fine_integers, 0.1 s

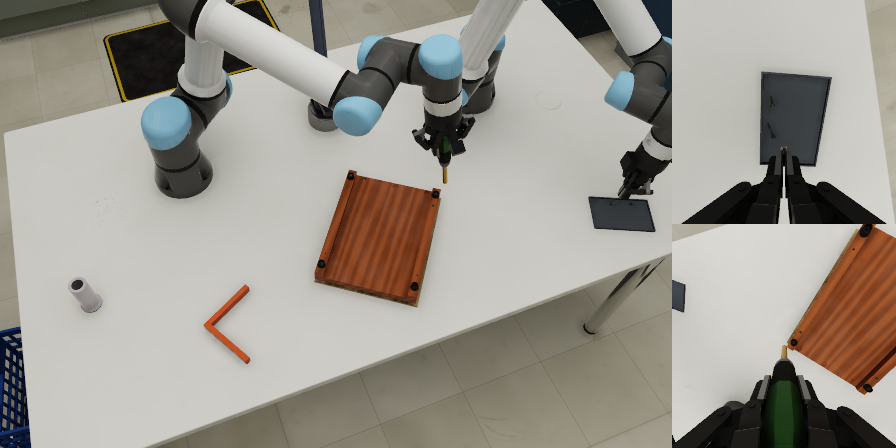R 389 137 248, -2 20 -98, -11 -97 -20, 28. L 552 575 84, 1 -8 -100, 94 -35 4, 2. Camera 1102 -385 1228, -52 19 -83, 35 94 0
38864,13676,24815,-29382,1589,480,2791,55247,57518,8364,25240,17455,-651,191

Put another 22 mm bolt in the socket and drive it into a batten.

40050,12807,24718,-26704,3280,1078,0,53908,55166,9005,21936,20919,-1459,0
